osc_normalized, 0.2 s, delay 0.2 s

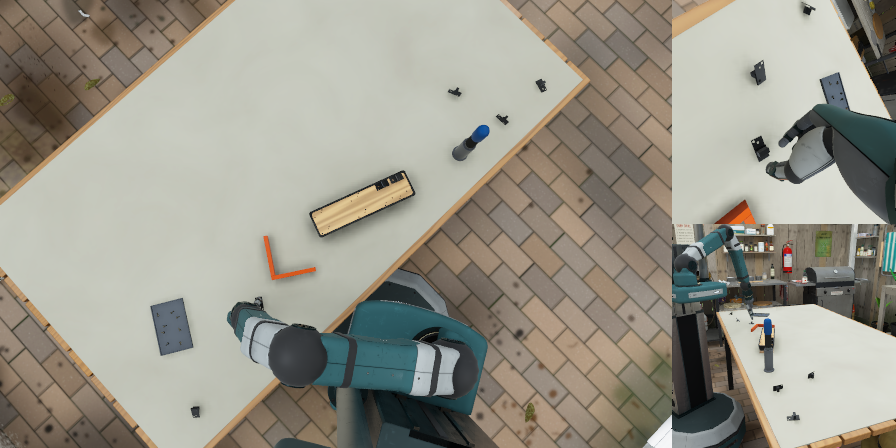R 30 473 47, 46 -12 -88, -66 62 -43, 16, tips 15 25 125, 16 69 126, 6 44 74. Base. Camera 173 274 1386, 11 3 -99, 28 -96 1

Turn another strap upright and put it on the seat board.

[0.006, -0.018, -0.011, 0.153, 0.062, -0.113, 0.64, 0.000, 0.000, 0.000, 0.000, 0.000, 0.000, 0.000, 0.000, 0.000, 0.000, 0.000, 0.000]
